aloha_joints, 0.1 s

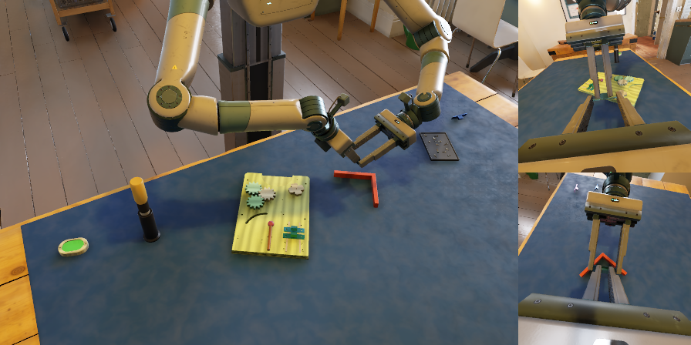R joints 56 36 -81 107 -104 52 -27, 524 -4 918, 0 62 -79, 100 0 1, 17. L joints 34 38 -62 94 115 -42 102, 524 13 909, 0 -93 -37, -100 0 0, 55. Torso joints 844. Base. Camera 1210 -671 1736, -64 34 -69, 47 88 0
[0.600, 0.669, -1.087, 1.646, 2.004, -0.740, 1.782, 0.43, 0.971, 0.633, -1.409, 1.866, -1.813, 0.902, -0.464, 0.13, 0.844, 0.000, 0.000, 0.000]

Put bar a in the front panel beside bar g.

[0.600, 0.669, -1.088, 1.647, 2.004, -0.740, 1.783, 0.54, 0.970, 0.632, -1.409, 1.866, -1.814, 0.901, -0.464, 0.00, 0.844, 0.000, 0.000, 0.000]
